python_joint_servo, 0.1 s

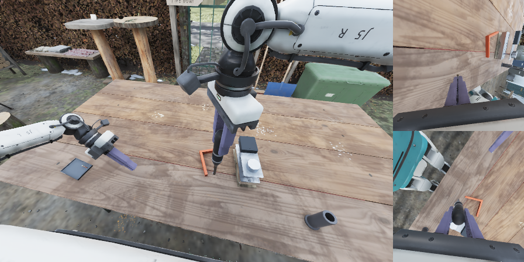R joints 109 17 -89 103 -71 92 -29, 374 -16 300, 0 0 -100, 91 42 0, 33. L joints 52 75 -75 88 -54 71 5, 375 320 77, -12 -66 -74, 19 -75 64, 2. Torso joints 379. Base. Head 9 47. Camera 149 12 588, 67 11 -73, 16 -99 0
right.servo_j([1.901, 0.302, -1.559, 1.801, -1.238, 1.604, -0.502])
right.gripper.move(0.033)
left.servo_j([0.905, 1.304, -1.308, 1.527, -0.943, 1.248, 0.092])
left.gripper.move(0.002)
torso.move(0.379)
base.move(0.000, 0.000, 0.000)
head.move(0.157, 0.822)

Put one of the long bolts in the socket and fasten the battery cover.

right.servo_j([1.901, 0.303, -1.559, 1.803, -1.239, 1.604, -0.501])
right.gripper.move(0.000)
left.servo_j([0.890, 1.249, -1.311, 1.525, -0.884, 1.232, -0.204])
left.gripper.move(0.003)
torso.move(0.381)
base.move(0.000, 0.000, -0.001)
head.move(0.156, 0.821)
